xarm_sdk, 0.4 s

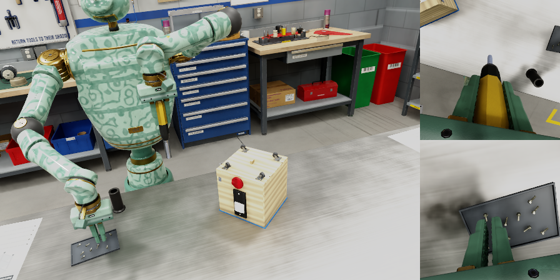R 540 -161 58, 0 0 -100, 7 -100 0, 7. L 420 99 359, -1 0 -100, 9 -100 0, 28. Base. Camera 1318 51 730, -87 19 -46, 26 96 -9
right.set_servo_cartesian([540.1, -160.7, 57.8, 179.8, 0.0, 4.1])
right.set_gripper_position(53)
left.set_servo_cartesian([419.6, 98.6, 359.0, 179.9, 0.4, 5.2])
left.set_gripper_position(214)
base.move(0.0, 0.0, 0.0)

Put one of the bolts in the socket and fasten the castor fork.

right.set_servo_cartesian([539.1, -153.2, 49.1, 179.8, -0.1, -3.3])
right.set_gripper_position(65)
left.set_servo_cartesian([449.3, 183.7, 387.4, 180.0, 0.5, 1.3])
left.set_gripper_position(0)
base.move(0.0, -0.1, 0.0)
